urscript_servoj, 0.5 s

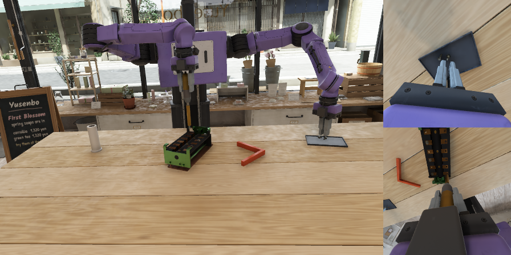R joints 111 37 84 118 -39 -107 140, 393 -70 258, 0 1 -100, -45 -89 -1, 30. L joints 122 69 27 90 -58 -68 -32, 470 484 41, 0 0 -100, 88 47 0, 10. Torso joints 725. Base. Camera 1412 -186 475, -93 12 -35, 14 99 -6
servoj([1.9373, 0.6399, 1.4682, 2.0515, -0.6729, -1.8604, 2.4502]) # right
rq_move(175) # right
servoj([2.1370, 1.2010, 0.4674, 1.5737, -1.0132, -1.1915, -0.5597]) # left
rq_move(229) # left
set_torso([0.725])
set_base([0.000, 0.000, 0.0000])

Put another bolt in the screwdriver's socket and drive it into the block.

servoj([1.9087, 0.6462, 1.4493, 2.0680, -0.7276, -1.8266, 2.4403]) # right
rq_move(255) # right
servoj([2.1382, 1.2020, 0.4670, 1.5746, -1.0135, -1.1922, -0.5593]) # left
rq_move(228) # left
set_base([0.000, 0.000, -0.0002])
